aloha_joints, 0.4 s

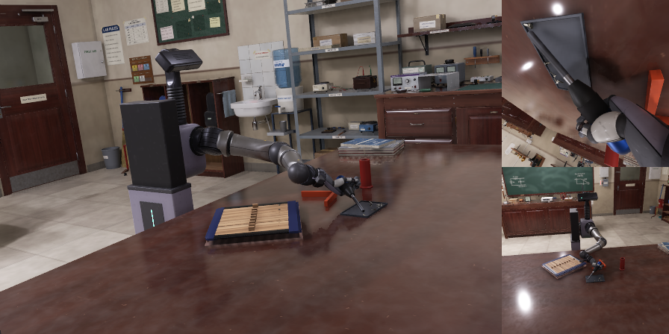R joints 60 64 -64 72 -10 98 -78, 75 -775 80, 61 -76 24, 37 1 -93, 0, tips 13 41 102, 18 48 103, 3 36 103, -10 45 101. Torso joints 599. Base. Camera -1496 -1586 526, 76 61 -20, 60 -79 -11
[1.041, 1.125, -1.119, 1.265, -0.170, 1.711, -1.364, 0.00, 0.013, 0.041, 0.102, 0.018, 0.048, 0.103, 0.003, 0.036, 0.103, -0.010, 0.045, 0.101, 0.599, 0.000, 0.000, 0.000]

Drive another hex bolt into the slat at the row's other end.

[1.058, 1.092, -1.168, 1.320, -0.153, 1.738, -1.340, 0.00, 0.013, 0.049, 0.099, 0.018, 0.042, 0.101, 0.004, 0.035, 0.103, -0.010, 0.045, 0.101, 0.599, 0.000, 0.000, 0.000]
